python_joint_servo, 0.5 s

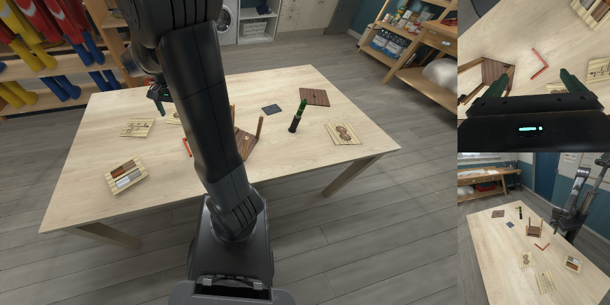R joints -43 25 90 -1 67 50, 422 252 283, -2 -2 -100, 11 99 -3, 110. Torso joints 470. Base. Camera -96 6 742, 59 4 -81, 7 -100 0
arm.servo_j([-0.759, 0.431, 1.571, -0.009, 1.167, 0.873])
arm.gripper.move(0.110)
torso.move(0.470)
base.move(0.000, 0.000, 0.000)

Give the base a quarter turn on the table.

arm.servo_j([-0.500, 0.483, 1.541, -0.017, 1.155, 0.771])
arm.gripper.move(0.055)
